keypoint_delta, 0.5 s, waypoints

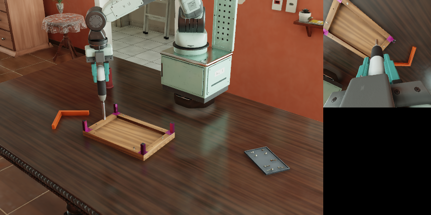R -229 563 1345, 0 100 1, -98 0 -22, 33. Camera 815, 0 46 89, 100 0 0

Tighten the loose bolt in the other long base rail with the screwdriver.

R584508402468500494531500508
